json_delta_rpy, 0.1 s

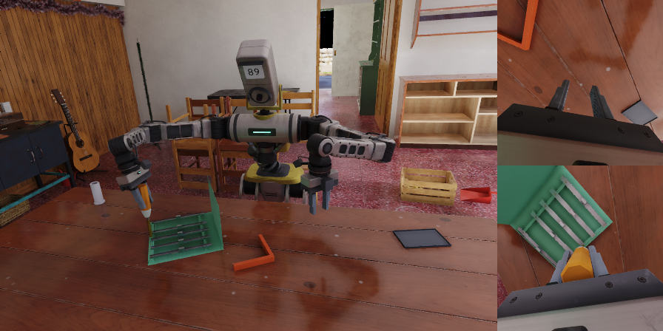R 526 -318 925, 1 26 -97, 100 -2 1, 33. L 448 257 910, 0 1 -100, -69 72 1, 40. Base. Camera 1347 304 1417, -89 -27 -37, -26 96 -6

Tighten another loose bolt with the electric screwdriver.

{"right": {"position": {"x": 0.2, "y": -0.3, "z": -1.2}, "grip": 0.21}}
